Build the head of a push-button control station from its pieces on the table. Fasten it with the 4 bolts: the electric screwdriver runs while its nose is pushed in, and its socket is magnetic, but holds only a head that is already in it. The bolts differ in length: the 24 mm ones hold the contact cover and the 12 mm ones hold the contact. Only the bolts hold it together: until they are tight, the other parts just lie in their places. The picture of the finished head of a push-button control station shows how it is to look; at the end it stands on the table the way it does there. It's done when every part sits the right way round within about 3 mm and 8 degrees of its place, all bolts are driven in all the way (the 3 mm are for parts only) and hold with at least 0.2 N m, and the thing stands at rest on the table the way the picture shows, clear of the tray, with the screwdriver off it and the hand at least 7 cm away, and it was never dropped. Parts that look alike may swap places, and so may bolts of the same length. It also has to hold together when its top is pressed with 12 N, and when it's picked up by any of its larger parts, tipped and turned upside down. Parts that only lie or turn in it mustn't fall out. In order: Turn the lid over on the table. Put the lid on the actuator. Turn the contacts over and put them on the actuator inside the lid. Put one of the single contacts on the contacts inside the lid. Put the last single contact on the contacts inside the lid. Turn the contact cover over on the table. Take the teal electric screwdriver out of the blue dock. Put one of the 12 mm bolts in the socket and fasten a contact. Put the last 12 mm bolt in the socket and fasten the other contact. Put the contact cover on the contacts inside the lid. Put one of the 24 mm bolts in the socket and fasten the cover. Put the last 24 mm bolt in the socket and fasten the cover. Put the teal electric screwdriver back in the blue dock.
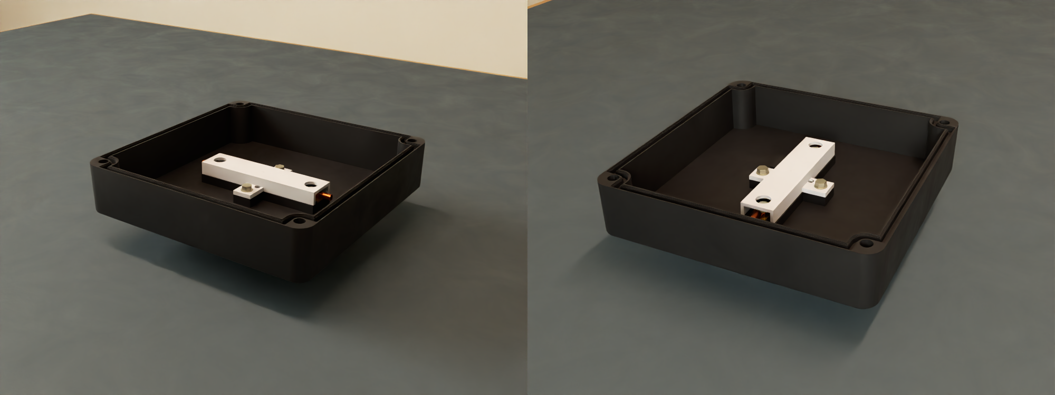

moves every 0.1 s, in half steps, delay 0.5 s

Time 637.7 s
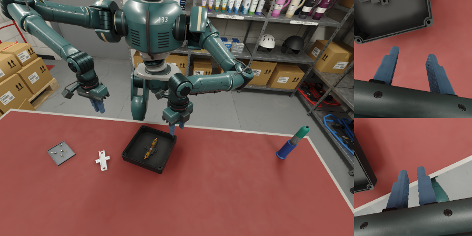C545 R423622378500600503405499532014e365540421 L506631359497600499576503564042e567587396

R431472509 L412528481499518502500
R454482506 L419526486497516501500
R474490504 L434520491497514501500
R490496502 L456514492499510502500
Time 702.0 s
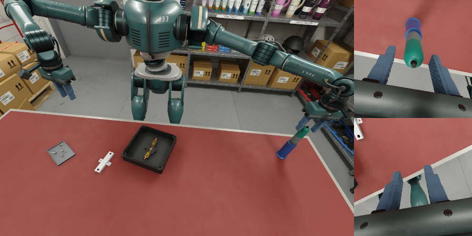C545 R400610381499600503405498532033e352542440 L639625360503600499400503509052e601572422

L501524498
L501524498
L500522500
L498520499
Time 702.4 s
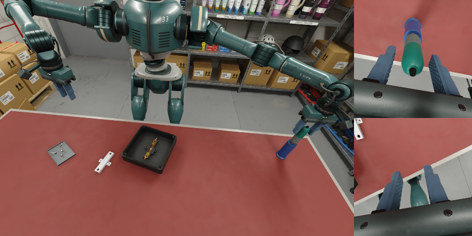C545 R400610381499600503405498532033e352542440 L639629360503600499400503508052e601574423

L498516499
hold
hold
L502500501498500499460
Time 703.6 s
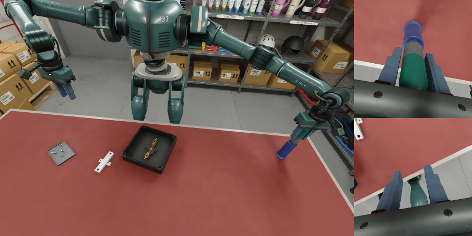C545 R400610381499600503405498532033e352542440 L639637360504600498400504509030e600577422

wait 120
R497506497500496500500 L500494500
R493514491500488500500 L499484502
R486530481500474500500 L499474502
R479548469500460500490 L499466502
R471564461500448500500e504534476 L500462500
R466574457500438500485 L502460501
R464580456500434500500 L502450501
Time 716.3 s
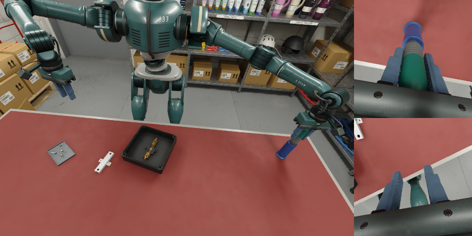C545 R399610381499600503405498530033e352543439 L639636360503600498400504508030e600576423

R466580453500432500500 L500434500
R465582450500432500500 L498424499
R464582447498432499500 L498420499
R462584447498432499500 L491422500
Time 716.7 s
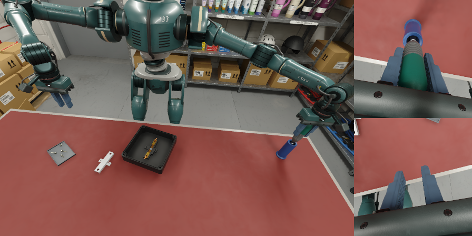C545 R395621375498600503400498499019e353549434 L639630360503600498400504508030e601574424

R464582447498432499500 L478428501
R468574453498440499500 L454448500500496500500
R477562462498452499500 L428474501500494500500
R487548475498468499500 L409494504500494500500
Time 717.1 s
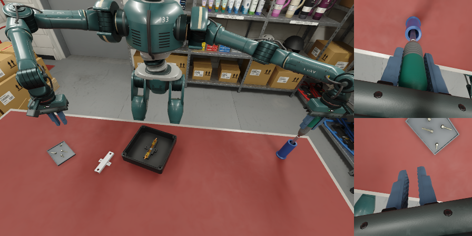C545 R388638365497600503412499452015e357556426 L639616360503600498400504508030e601569423

R497534488 L404496504501494503500
R499522497499496502500 L404496504501494503500
L406498505499494502500
R500502500 L404500504499494502500
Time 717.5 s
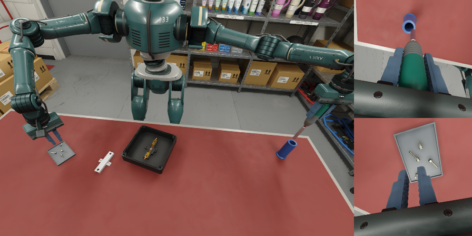C545 R380655356497600502442500418015e363566418 L633603360504600498400504507030e604567427

L406498505501494503500
L405498502502494501500
L406498501500494500500
L408498501499494502500
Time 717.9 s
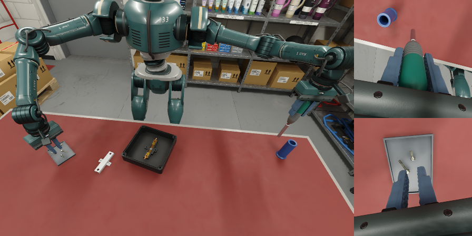C545 R379661353497600501451499413015e365570416 L613602361504600499400504503030e606569433

L407496503499494502500
L405496502502494501500e488504473
Re500498500 L403494502502494501500
L406492501500494500500
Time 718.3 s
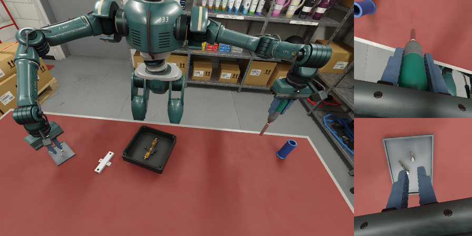C545 R379661353497600501451499413015e365570416 L594602361504600499400504498030e606570432

L403492502499494502500e479490463
L403496502500494500500e476486459
L406494501500494500500e474480458
L406496501500494500500e471478457
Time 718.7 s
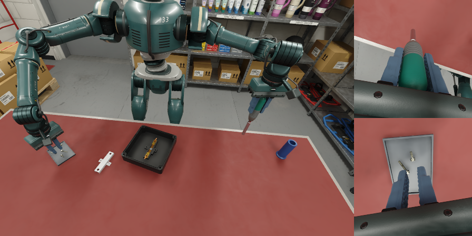C545 R379661353497600501451499413015e365570416 L574602361504600499400504494030e603571426

L405494502499494502500
L405494502499494502500e462478453
L407496503500494500500e459476454
L407496503500494500500
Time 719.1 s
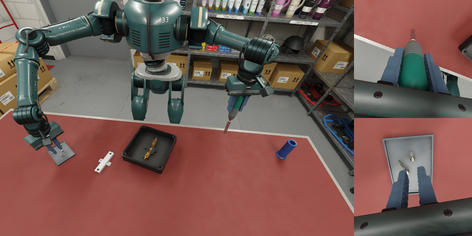C545 R379661353497600501451499413015e365569416 L554601361504600499401504489030e598568418

L406496505499494502500e450482454
Re497504503 L408496506499494502500e447476457
L409494504500494500500
L409496504502494501500
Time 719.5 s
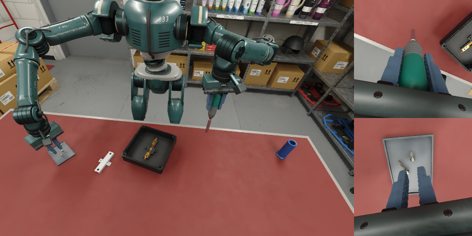C545 R379661353497600501451499413015e366569416 L534600362504600499401504485030e590564408

L406494501500494500500
L407498503500494500500
L406500505500494500500
L406500505499494502500
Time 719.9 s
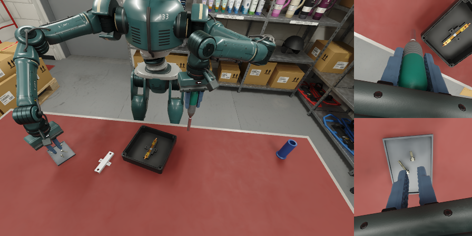C545 R379662353497600501451499413015e365570416 L515600362504600499402504480030e579561398

L406498505499494502500
L407496503499494502500
L408494501500494500500
L406494501500494500500
